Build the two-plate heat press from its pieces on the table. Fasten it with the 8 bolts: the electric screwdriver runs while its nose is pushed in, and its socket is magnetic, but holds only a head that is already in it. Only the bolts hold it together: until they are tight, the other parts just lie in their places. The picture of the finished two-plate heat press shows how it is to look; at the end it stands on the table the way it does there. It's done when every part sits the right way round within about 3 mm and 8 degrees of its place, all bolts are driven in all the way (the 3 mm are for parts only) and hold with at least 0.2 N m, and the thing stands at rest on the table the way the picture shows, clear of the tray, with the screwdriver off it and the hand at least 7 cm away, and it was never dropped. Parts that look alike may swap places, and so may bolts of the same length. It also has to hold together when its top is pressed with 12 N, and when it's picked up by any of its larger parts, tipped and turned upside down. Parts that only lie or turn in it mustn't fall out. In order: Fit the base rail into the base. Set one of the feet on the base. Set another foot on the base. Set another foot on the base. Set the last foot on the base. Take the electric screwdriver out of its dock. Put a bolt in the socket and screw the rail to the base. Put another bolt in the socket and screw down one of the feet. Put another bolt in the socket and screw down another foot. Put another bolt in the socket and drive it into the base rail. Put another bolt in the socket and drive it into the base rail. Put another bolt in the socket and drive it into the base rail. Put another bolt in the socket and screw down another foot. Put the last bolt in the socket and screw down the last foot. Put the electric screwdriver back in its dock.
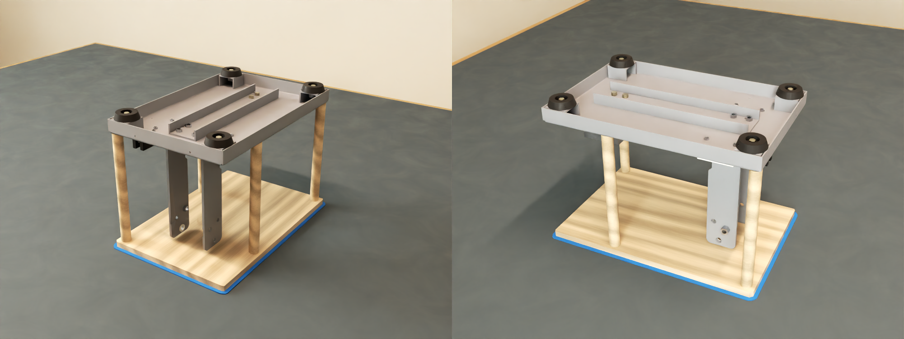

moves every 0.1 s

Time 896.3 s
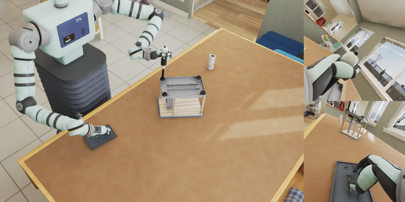C546 R437780464499593538600497509003t515528590i515551592m506537562e348737474 L520699518550488414414506449000t531446586i516471563m504473561e504692608

R499510506 L499477501m501488486
R498508503 L498478501
R498507501 L498483501e502490499
R499504500 L498490500
L499496500
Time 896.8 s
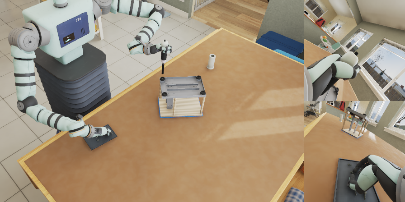C546 R437783465499593538600497509002t515528590i515551591m506537562e349738476 L520691518550487414414506449000t531446586i516471563m505473561e505688609

R500502501 Li502491478
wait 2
Rt499500502
hold
Rt498499502 Li501491478
hold
Rt499501501i500499500
Rt499501500i500498499
Rt500503499i501496498m500500498
